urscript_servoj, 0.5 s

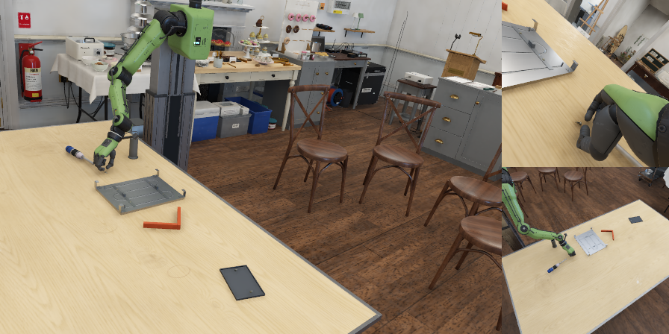R joints -9 40 67 -46 78, 345 -578 769, 2 -6 -100, 38 -92 6, 2, tips 18 34 106, 18 60 108, 6 43 74, -10 40 66. Torso joints 820. Base. Camera 2032 -1304 1657, -67 63 -40, 63 76 15
servoj([-0.1607, 0.6983, 1.1743, -0.8043, 1.3701])
rq_move(248)
set_thumb([0.018, 0.034, 0.106])
set_index([0.018, 0.060, 0.108])
set_middle([0.006, 0.043, 0.074])
set_ring([-0.010, 0.040, 0.066])
set_torso([0.820])
set_base([0.000, 0.000, 0.0000])

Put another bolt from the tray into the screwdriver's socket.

servoj([-0.1353, 0.6877, 1.1324, -0.7577, 1.3219])
set_thumb([0.018, 0.033, 0.107])
set_index([0.019, 0.060, 0.108])
set_middle([0.006, 0.043, 0.075])
set_base([0.000, 0.000, 0.0006])
